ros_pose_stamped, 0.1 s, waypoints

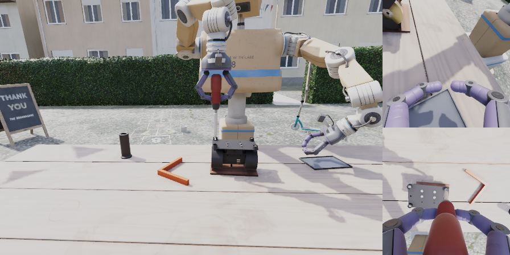R 509 -137 260, 4 0 -100, 0 -100 0, 23, tips 0 -20 130, 0 19 129. L 389 208 53, -39 -65 -66, -92 27 27, 12, tips 0 15 130, 0 -14 130. Base. Camera 1160 -163 366, -96 -8 -28, -8 100 -2
right_pose: {position: {x: 0.5092, y: -0.1374, z: 0.2602}, orientation: {x: -1.000, y: 0.000, z: -0.018, w: 0.001}}
right_gripper: {position: 0.0226}
right_thumb: {thumb_x: 0.0000, thumb_y: -0.0205, thumb_z: 0.1302}
right_index: {index_x: 0.0000, index_y: 0.0188, index_z: 0.1295}
left_pose: {position: {x: 0.3892, y: 0.2078, z: 0.0534}, orientation: {x: 0.588, y: -0.695, z: 0.134, w: 0.391}}
left_gripper: {position: 0.0122}
left_thumb: {thumb_x: 0.0000, thumb_y: 0.0149, thumb_z: 0.1298}
left_index: {index_x: 0.0000, index_y: -0.0139, index_z: 0.1303}
base: {forward: 0.0000, left: 0.0000, turn_left: 0.000}

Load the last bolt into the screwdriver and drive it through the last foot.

right_pose: {position: {x: 0.5096, y: -0.1387, z: 0.2496}, orientation: {x: -1.000, y: 0.000, z: -0.020, w: -0.003}}
right_gripper: {position: 0.0083}
right_thumb: {thumb_x: 0.0000, thumb_y: -0.0065, thumb_z: 0.1221}
right_index: {index_x: 0.0000, index_y: -0.0030, index_z: 0.1166}
left_pose: {position: {x: 0.3889, y: 0.2072, z: 0.0538}, orientation: {x: 0.592, y: -0.696, z: 0.134, w: 0.385}}
left_thumb: {thumb_x: 0.0000, thumb_y: 0.0150, thumb_z: 0.1299}
left_index: {index_x: 0.0000, index_y: -0.0142, index_z: 0.1304}
base: {forward: 0.0000, left: -0.0001, turn_left: 0.001}
